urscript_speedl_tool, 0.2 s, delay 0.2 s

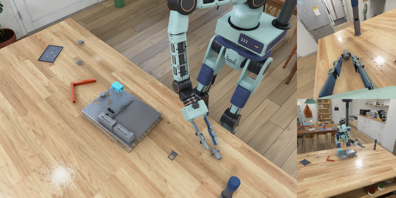R 263 972 595, 41 46 -79, -89 1 -46, 36. Base. Camera 1765, 0 75 66, 100 0 0

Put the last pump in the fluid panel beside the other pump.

speedl(in_tool([-0.001, 0.004, 0.026, 0.02, 0.01, 0.00]), a=5)
rq_move(192)
set_base([0.000, 0.000, 0.00])
